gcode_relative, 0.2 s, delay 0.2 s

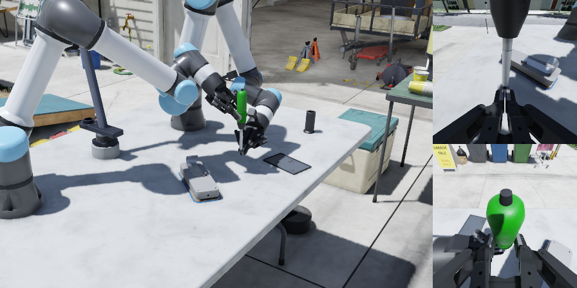R 460 169 216, 80 0 -60, 0 -100 1, 31. L 473 193 81, 12 -91 -40, -99 -13 0, 2. Camera 1243 -1134 758, -51 76 -40, 83 56 2

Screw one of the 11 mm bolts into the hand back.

T1 G91 G1 X0.8 Y-2.3 Z-0.5 A-0.1 B-0.1 C7.7 S21.7
T2 G91 G1 X0.0 Y0.0 Z0.0 A0.0 B0.0 C0.0 S0.0
